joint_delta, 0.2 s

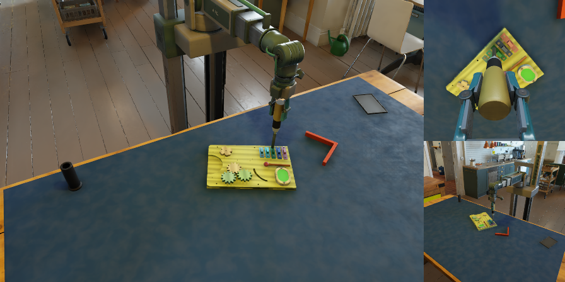R joints 0 90 62 62 0 -90 70, 631 -3 194, -1 1 -100, 94 34 -1, 34. Torso joints 693. Base. Camera 1320 -602 872, -66 33 -67, 45 90 0

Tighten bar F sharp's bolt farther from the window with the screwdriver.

R499496500500497502501490 B500500500
